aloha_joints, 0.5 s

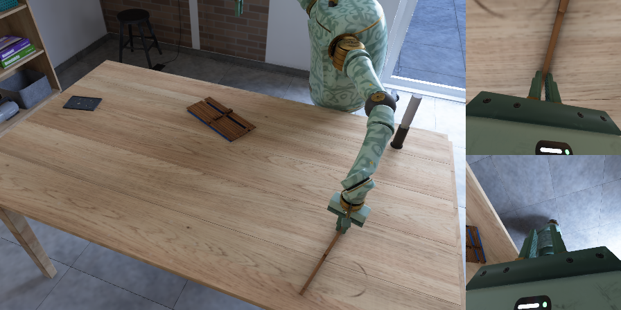R joints 128 60 -91 104 156 -134 -58, 490 -319 267, 0 0 -100, -45 -89 0, 27. L joints 106 97 -118 43 135 -86 -161, 225 802 17, 0 0 -100, 77 -63 0, 9. Torso joints 201. Base. Camera 605 1449 948, -4 -73 -68, -100 5 1
[1.856, 1.697, -2.055, 0.756, 2.348, -1.503, -2.815, 0.08, 2.236, 1.050, -1.588, 1.811, 2.720, -2.336, -1.013, 0.24, 0.201, 0.000, 0.000, 0.000]

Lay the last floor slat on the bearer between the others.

[1.780, 2.002, -1.799, 1.337, 2.117, -1.567, -2.475, 0.00, 2.234, 1.051, -1.586, 1.811, 2.718, -2.334, -1.017, 0.24, 0.201, 0.000, 0.000, 0.000]
